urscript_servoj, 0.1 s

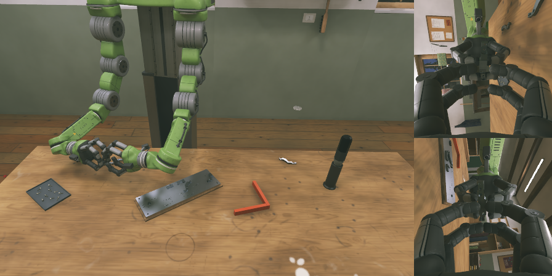R joints 7 0 24 59 129 -105 -64, 524 -4 126, 20 98 10, 0 -10 100, 6, tips 18 -11 131, 18 10 131, -18 6 129, -18 -6 129. L joints 7 0 49 35 120 -120 -57, 524 6 127, -3 -98 -18, 1 18 -98, 16, tips 18 16 131, 18 -16 131, -18 -16 130, -18 16 131. Torso joints 665. Base. Camera 1163 556 717, -81 -21 -55, -26 96 1
servoj([0.1286, -0.0073, 0.4115, 1.0224, 2.2524, -1.8332, -1.1235]) # right
rq_move(244) # right
set_thumb([0.018, -0.011, 0.131]) # right
set_index([0.018, 0.010, 0.131]) # right
set_middle([-0.018, 0.006, 0.129]) # right
set_ring([-0.018, -0.006, 0.129]) # right
servoj([0.1247, 0.0057, 0.8596, 0.6025, 2.0880, -2.0983, -0.9994]) # left
rq_move(224) # left
set_thumb([0.018, 0.016, 0.131]) # left
set_index([0.018, -0.016, 0.131]) # left
set_middle([-0.018, -0.016, 0.130]) # left
set_ring([-0.018, 0.016, 0.131]) # left
set_torso([0.665])
set_base([0.000, 0.000, 0.0000])

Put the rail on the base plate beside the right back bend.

rq_move(255) # right
set_thumb([0.018, -0.006, 0.128]) # right
set_index([0.018, 0.003, 0.126]) # right
set_middle([-0.018, 0.002, 0.127]) # right
set_ring([-0.018, -0.003, 0.127]) # right
servoj([0.1145, 0.0006, 0.8597, 0.6103, 2.0773, -2.0817, -1.0074]) # left
set_thumb([0.018, 0.015, 0.130]) # left
